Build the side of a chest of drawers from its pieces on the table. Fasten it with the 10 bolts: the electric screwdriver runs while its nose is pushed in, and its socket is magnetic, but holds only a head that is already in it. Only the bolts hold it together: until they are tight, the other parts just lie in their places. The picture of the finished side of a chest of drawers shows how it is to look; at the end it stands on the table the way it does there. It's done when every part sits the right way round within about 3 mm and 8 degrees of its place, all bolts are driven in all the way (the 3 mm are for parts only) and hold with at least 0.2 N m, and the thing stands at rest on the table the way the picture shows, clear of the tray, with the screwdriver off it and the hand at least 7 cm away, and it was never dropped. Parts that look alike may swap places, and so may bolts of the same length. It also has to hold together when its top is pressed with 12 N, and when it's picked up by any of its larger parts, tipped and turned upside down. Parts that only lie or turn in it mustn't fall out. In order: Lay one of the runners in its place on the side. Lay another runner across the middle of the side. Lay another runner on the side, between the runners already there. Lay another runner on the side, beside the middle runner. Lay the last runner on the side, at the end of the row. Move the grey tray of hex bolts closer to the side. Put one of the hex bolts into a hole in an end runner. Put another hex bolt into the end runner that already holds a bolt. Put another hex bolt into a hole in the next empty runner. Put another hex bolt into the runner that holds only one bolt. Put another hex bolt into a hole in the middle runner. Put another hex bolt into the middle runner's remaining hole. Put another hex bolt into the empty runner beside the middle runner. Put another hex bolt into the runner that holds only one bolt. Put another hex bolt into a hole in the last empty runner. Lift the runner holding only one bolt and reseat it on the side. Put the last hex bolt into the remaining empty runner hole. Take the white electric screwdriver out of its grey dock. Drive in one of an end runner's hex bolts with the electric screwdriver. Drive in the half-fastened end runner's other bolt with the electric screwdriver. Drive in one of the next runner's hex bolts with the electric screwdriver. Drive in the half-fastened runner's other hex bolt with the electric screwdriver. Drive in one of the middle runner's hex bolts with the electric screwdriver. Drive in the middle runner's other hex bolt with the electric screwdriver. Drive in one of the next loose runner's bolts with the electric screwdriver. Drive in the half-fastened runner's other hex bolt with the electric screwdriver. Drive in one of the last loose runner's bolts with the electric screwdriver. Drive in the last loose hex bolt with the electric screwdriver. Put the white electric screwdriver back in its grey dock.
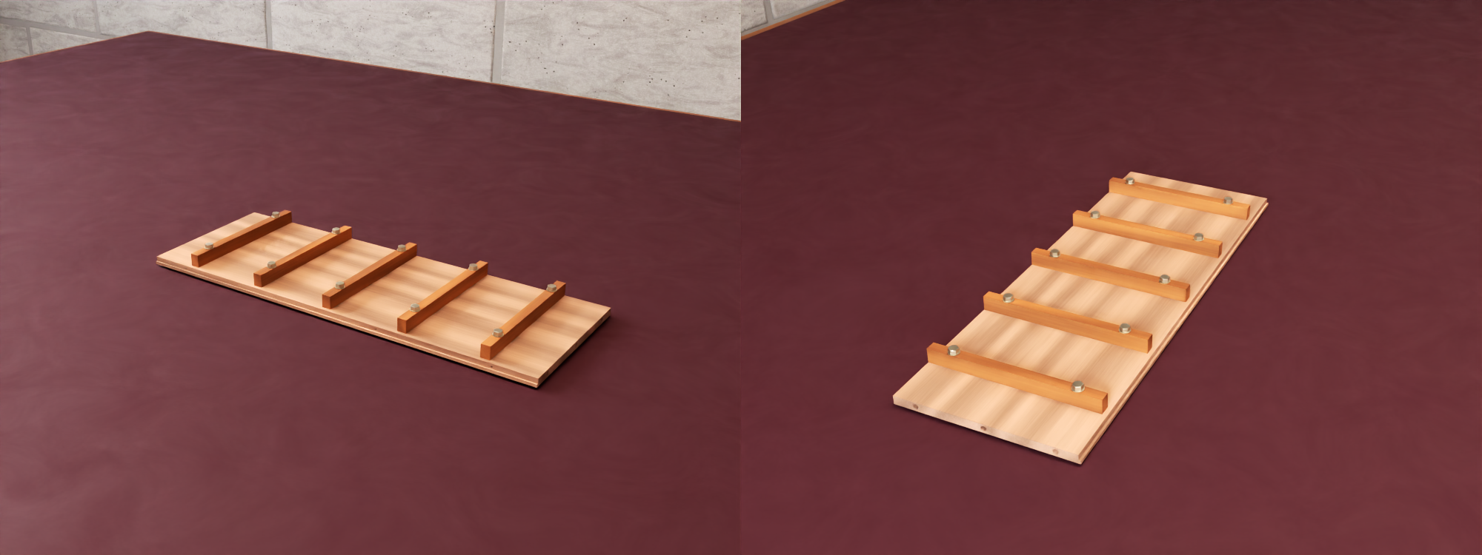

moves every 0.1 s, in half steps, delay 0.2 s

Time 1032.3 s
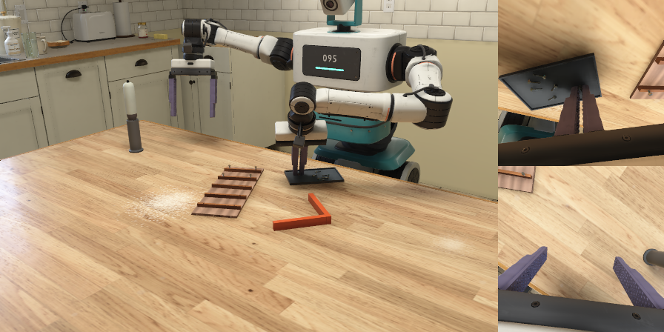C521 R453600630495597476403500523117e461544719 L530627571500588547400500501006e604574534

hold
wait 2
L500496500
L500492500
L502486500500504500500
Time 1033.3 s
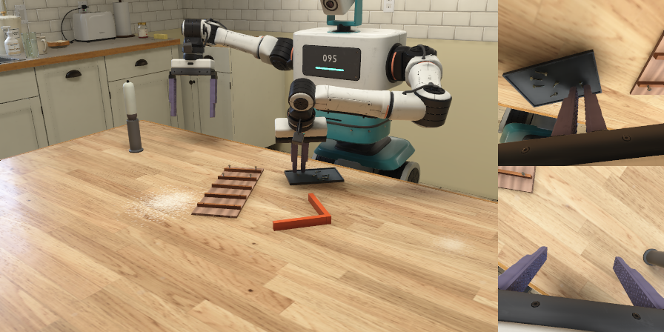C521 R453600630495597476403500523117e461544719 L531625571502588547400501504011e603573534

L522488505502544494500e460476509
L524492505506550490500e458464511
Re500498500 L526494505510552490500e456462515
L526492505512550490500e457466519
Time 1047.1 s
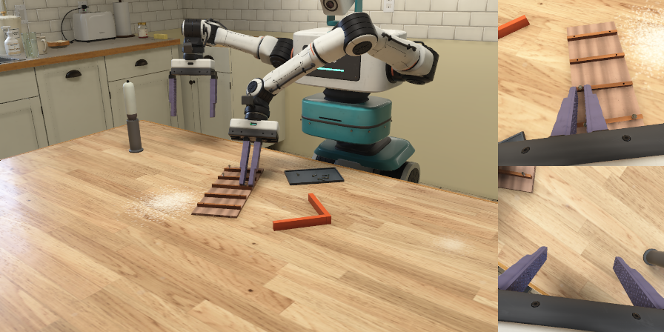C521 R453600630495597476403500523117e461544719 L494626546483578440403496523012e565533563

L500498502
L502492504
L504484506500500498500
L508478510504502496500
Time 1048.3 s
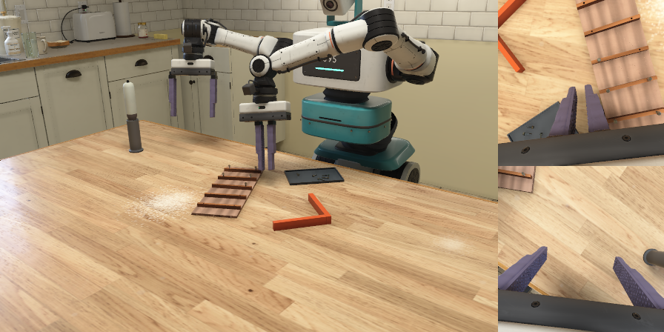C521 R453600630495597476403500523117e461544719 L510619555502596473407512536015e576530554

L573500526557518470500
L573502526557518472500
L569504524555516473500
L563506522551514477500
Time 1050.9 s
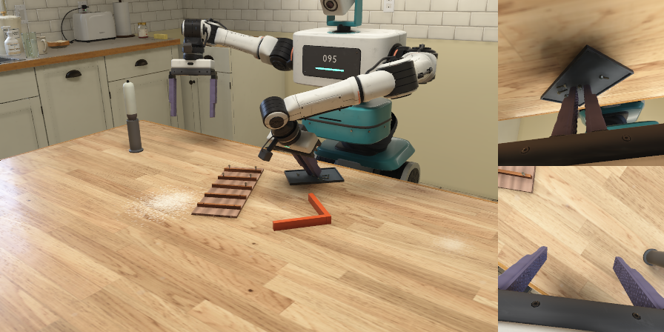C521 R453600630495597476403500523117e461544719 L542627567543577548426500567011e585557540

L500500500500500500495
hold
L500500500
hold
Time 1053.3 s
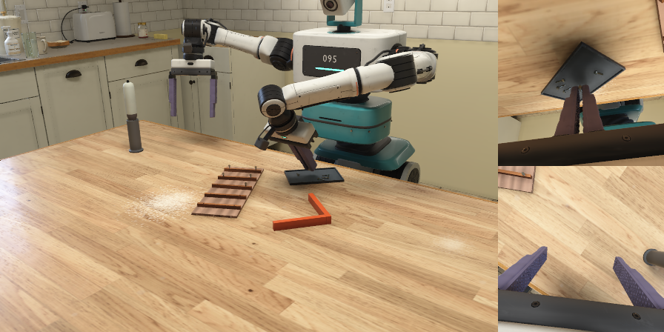C521 R453600630495597476403500523117e461544719 L538621566540582542425502567006e585554541

L413492480453492529500
L403498477449492535500
L401498475447492537500
L399498475447490539500
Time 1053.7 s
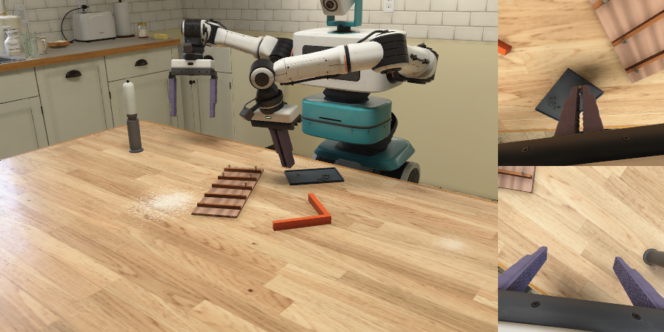C521 R453600630495597477403500523117e461544719 L520619562521597514421508561006e581543546

L399498475447490539500
L401498477449492539500
L405500477451492539500
L413504478455494539500
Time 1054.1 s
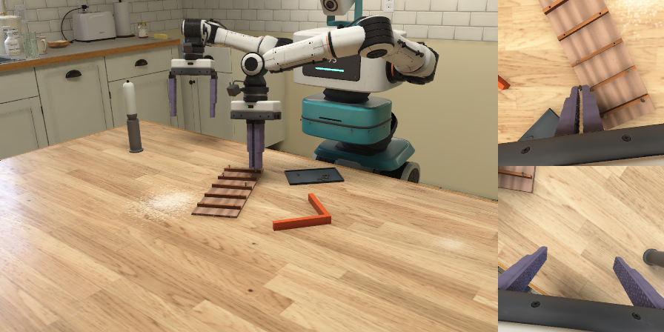C521 R453600630495597477403500523117e461544719 L498618556494596474415508552006e574535554

L426510482463496533500
L442514486473496525500
L462518491482498517500e476528517
L480518493488498510500
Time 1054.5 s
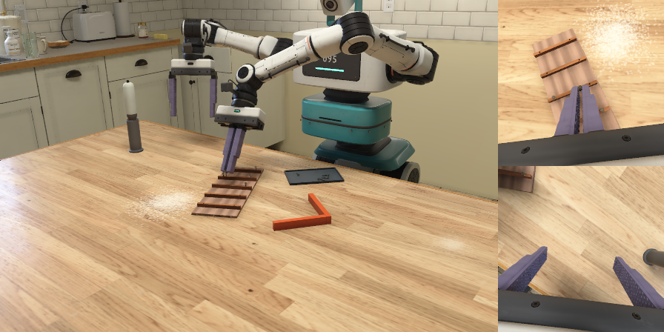C521 R453600630495597477403500523117e461544719 L480619552473580446412501547006e564533565

L492514498e492522496
L498510500
L500508498500500502500
hold
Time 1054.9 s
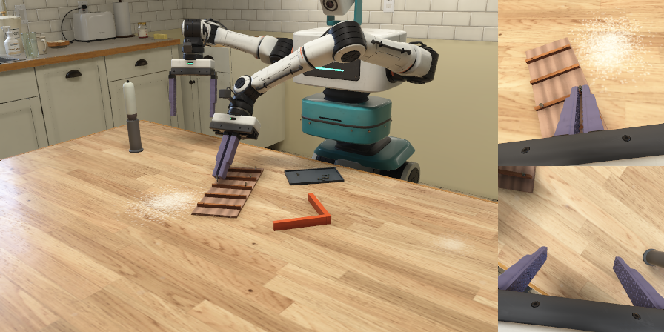C521 R453600630495597476403500523117e461544719 L476622551469574440411499546006e560539567

hold
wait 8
L500502500
L500506500
L500506500
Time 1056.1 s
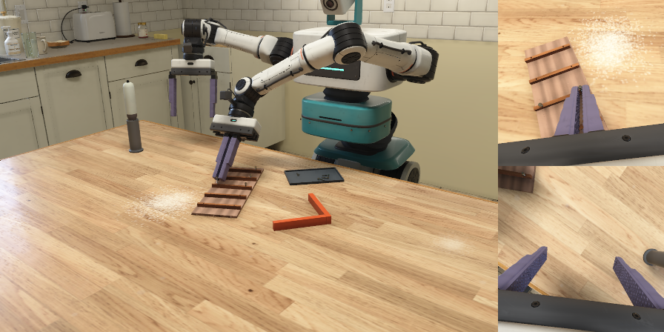C521 R453600630495597476403500523117e461544719 L476623550468574440411499546006e560539567

L500504500
L500504500
hold
hold
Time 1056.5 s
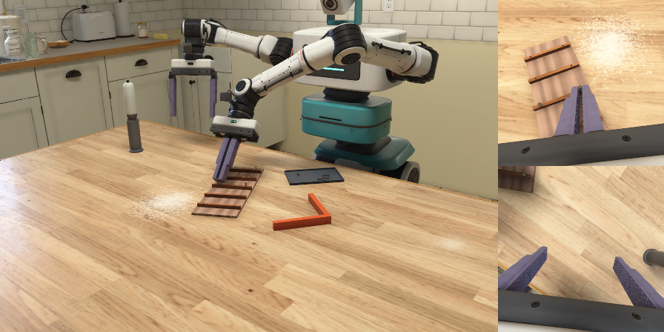C521 R453600630495597476403500523117e461544719 L476624550468574440411499546006e560540567

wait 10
L500502500
L500504498e502510494
hold
L500502500e502514492
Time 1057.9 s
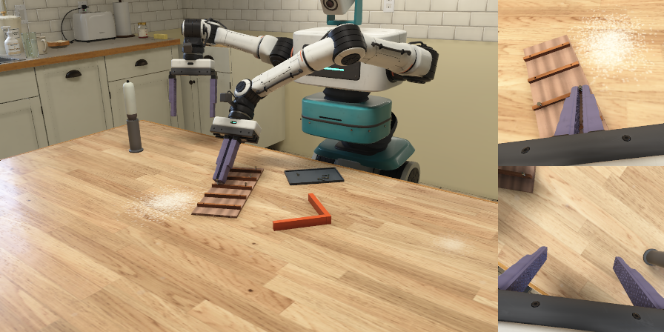C521 R453600630495597476403500523117e461544719 L476624550468574440411499546006e560540567

hold
L500502500e502512492
hold
L500502500
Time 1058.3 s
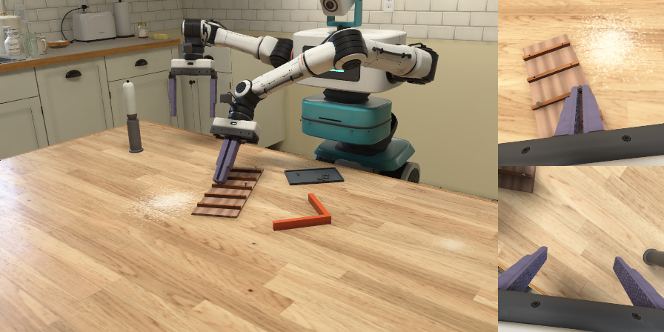C521 R453600630495597476403500523117e461545719 L475625550468574440411499546006e560543565

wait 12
L500500500500500500506
hold
hold
hold
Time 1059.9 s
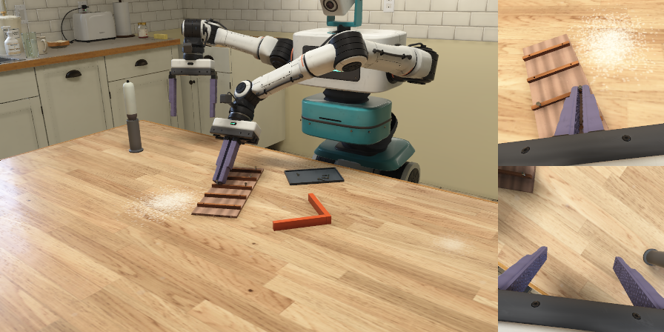C521 R453600630495597476403500523117e461545719 L475625550468574440411499546006e560544564

hold
hold
L500498500
L502494502
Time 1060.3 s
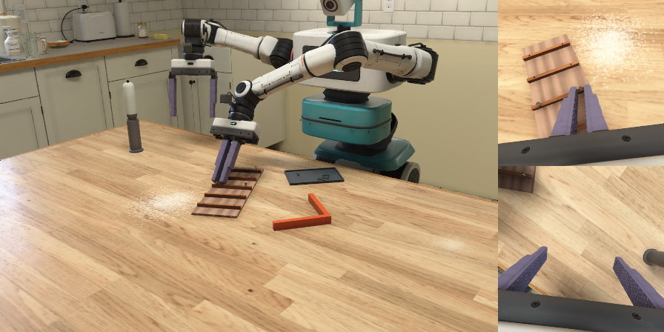C521 R453600630495597476403500523117e461545719 L475625550468574440411499546012e560544564

L506488504500500498500
L508482508500502496500
L516480510500504492500
L526478511500508484500
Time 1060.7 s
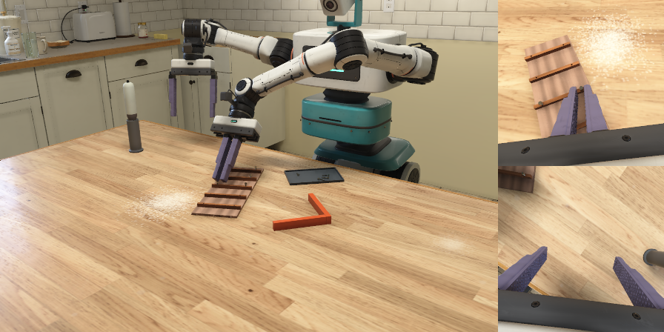C521 R453600630495597476403500523117e461545719 L476623551469574440411500546012e561543564

L540480511501514472503
L554486509501520462500
L564492508501526454500
L572498506503530446500
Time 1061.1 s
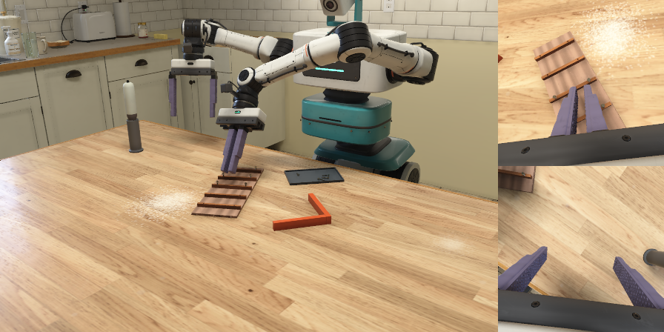C521 R453600630495597476403500523117e461545719 L483619553476578443416513553012e563538563

L578502504508532440503
L580502504512534440503
L578502506514536442503
L578502506516536444496
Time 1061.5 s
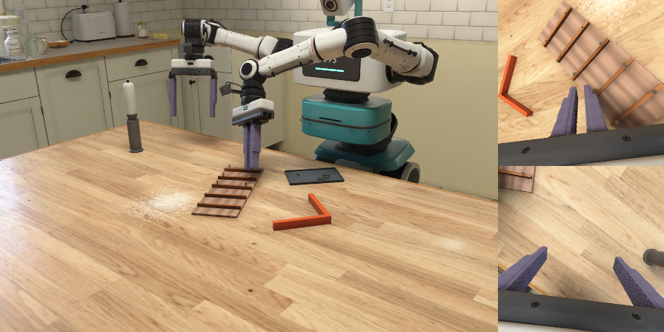C521 R453600630495597476403500523117e461545719 L500618555498586449443541572015e566535561

L578502506520536445500
L580500504524536445500
L578500506525536447506
L578500506527536447500
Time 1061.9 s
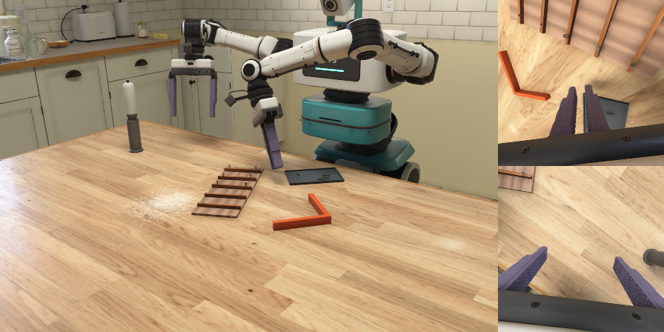C521 R453600630495597476403500523117e461545719 L518618556522588459485545588011e569536558

L576504506529534451500e502504494
L570506506529530455500e502498498
L560508504527524461500e500502500
L548516503523518471500e498504502
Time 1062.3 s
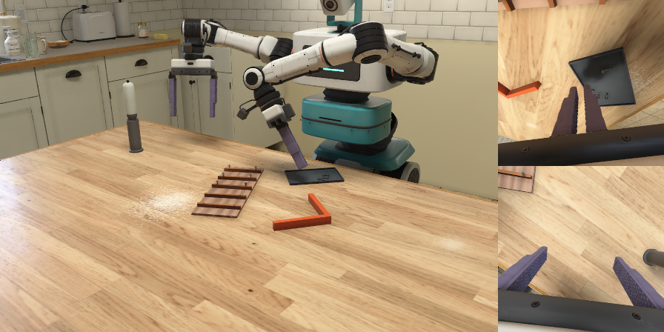C521 R453600629495597476403500523117e461544719 L535619558545583468524523594011e570538555

L534518503517514480500
L520518501510508488500
L510516500504504494500
L504514500
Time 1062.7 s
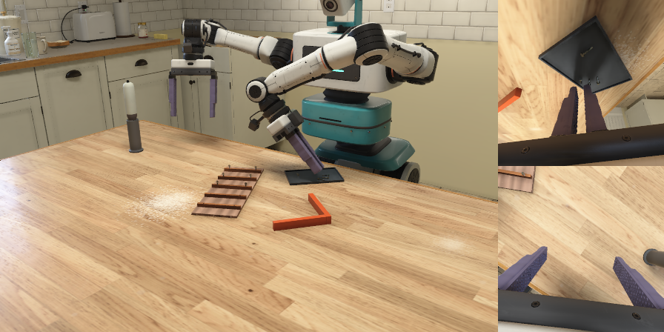C521 R453600630495597476403500523117e461545719 L544622559558577474540502592011e570539555

L500508500500500498500
L500504500
hold
L500500500
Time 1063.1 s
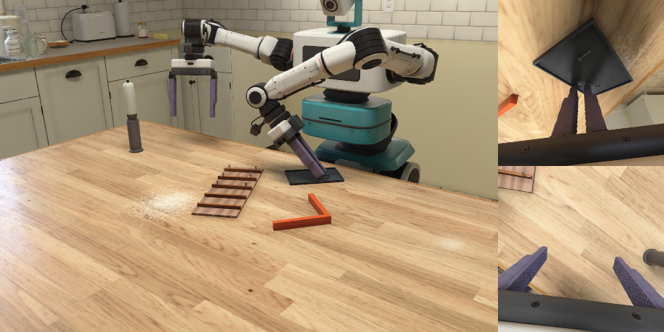C521 R453600630495597476403500523117e461545719 L545625559559576474540500591011e570541555

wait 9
L500504500
L500508500
L500510500e498498502
L500508500
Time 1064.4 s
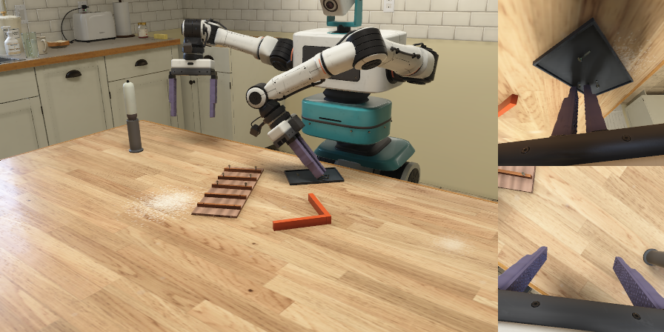C521 R453600630495597476403500523117e461545719 L545625559559576474540500592011e570542555

hold
L500504500
L500502500500500502495
hold
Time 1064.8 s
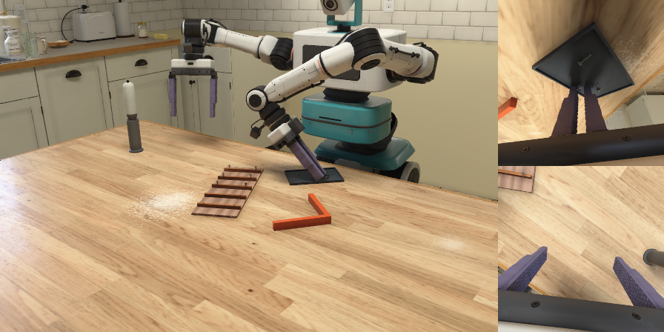C521 R453600630495597476403500523117e461544719 L545627559559576474540500591011e569542555

hold
hold
hold
hold
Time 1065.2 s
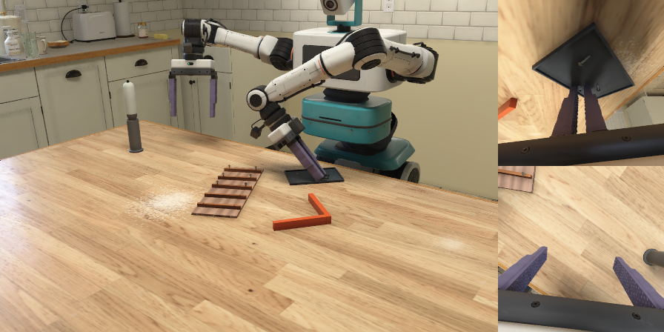C521 R453600630495597476403500523117e461544719 L545627559559577474540500592011e569541555

hold
L500502500500500500497
L500502500500500500504
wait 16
L500498500
L500494500
L500486500500498500500
L498478498498498502500
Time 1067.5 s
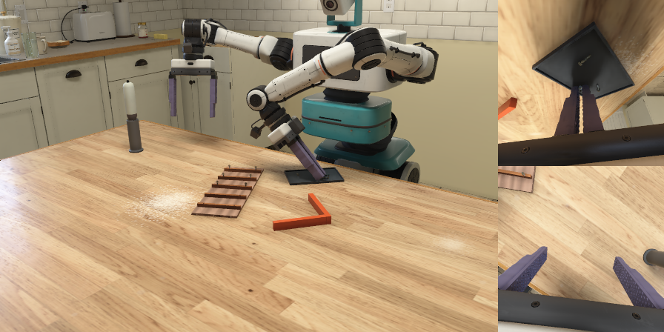C521 R453600630495597476403500523117e461544719 L545627559559577474540500592006e569541555

L490474494492494506500
L480474491486488512500
L468478485479482521500
L457484479471474529500
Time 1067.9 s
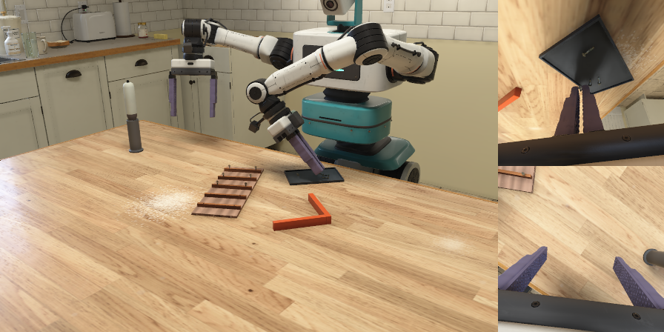C521 R453600630495597476403500523117e461544719 L544622558557578473537506593006e570539555

L449490475467468537500
L443496472463464543500
L441498470463462547500
L439498470467460549500
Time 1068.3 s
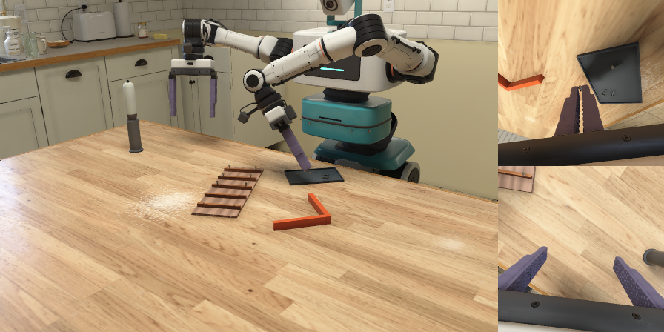C521 R453600630495597476403500523117e461544719 L534618553544583466511533594006e570534557

L439498472471460551500
L437498472471460551500e498482514
L439498470473460553500
L439498468476460555500
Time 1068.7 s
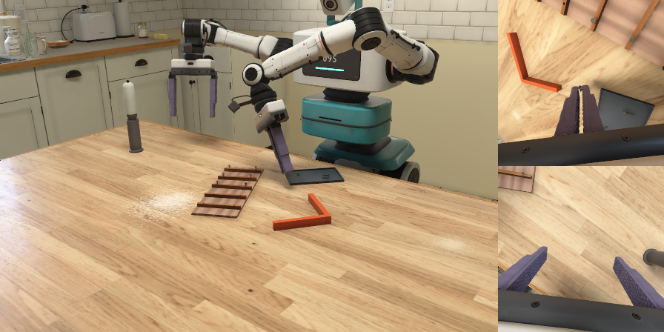C521 R453600630495597476403500523117e461544719 L520618546525586455467551579006e570530560

L439498470480460555500
L439498470482460556500
L441498470484462558500
L443500472488466556500e498512496
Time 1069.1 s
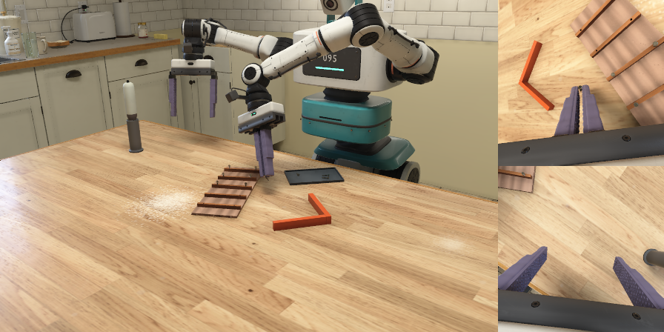C521 R453600630495597476403500523117e461544719 L506617539505583445426540554006e569528562

L451506477493470550500e498524490
L459512479495476542500
L470514485495484530500
L482518492498490518500e494522492
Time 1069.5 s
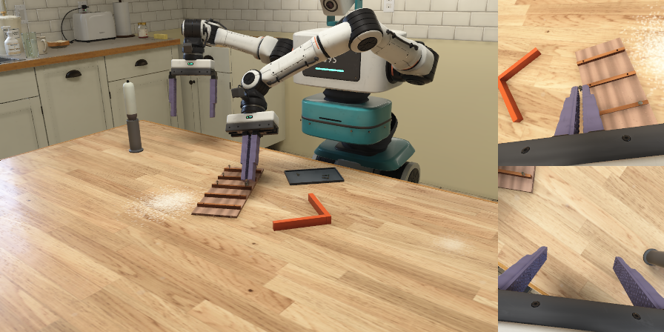C521 R453600630495597476403500523117e461545719 L494618533488577437405509530006e568531562

L490518496500494510500
L498514498500498504500e500520488
L500508500
hold
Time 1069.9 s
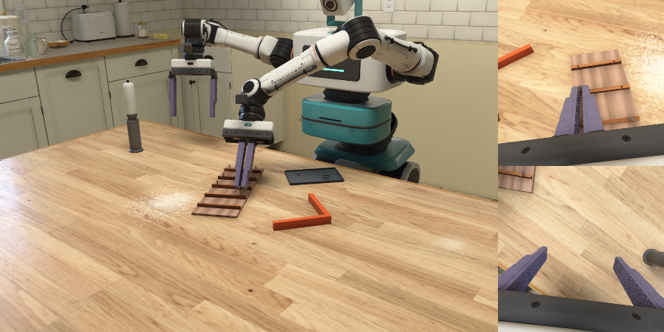C521 R453600629495597476403500523117e461544719 L490622532483574435403498523006e567536560

hold
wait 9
L500502500
L500504500
L500506500
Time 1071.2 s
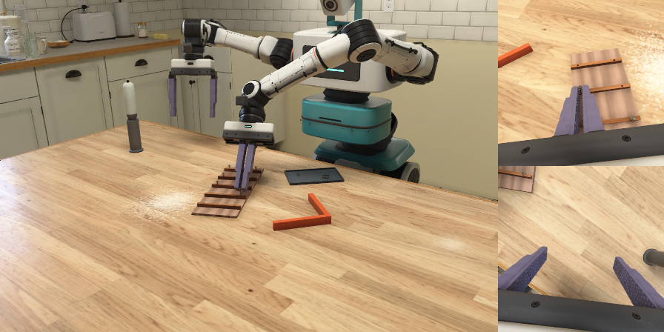C521 R453600630495597476403500523117e461545719 L491622532483574435403498523006e567537559

L500506500
L500504500
L500504500
hold
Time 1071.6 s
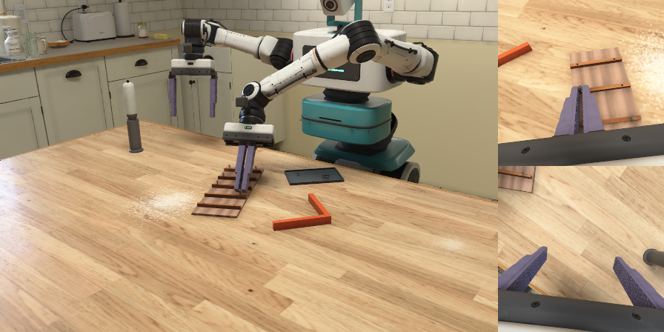C521 R453600630495597476403500523117e461545719 L490624532483574435403498523006e567538559

hold
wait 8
L500504500
L500508500
L500508500
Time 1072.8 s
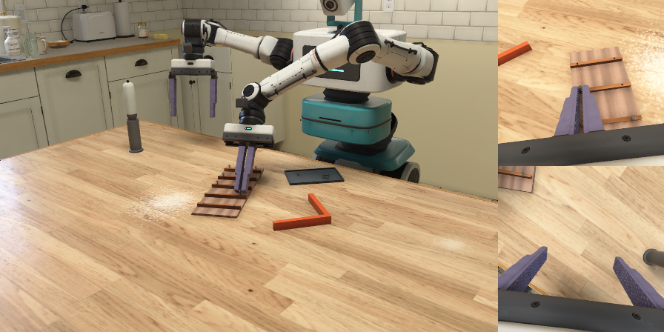C521 R453600630495597476403500523117e461545719 L490624532483574435403498523006e566538559

L500506500
L500504500
L500502500
L500502500
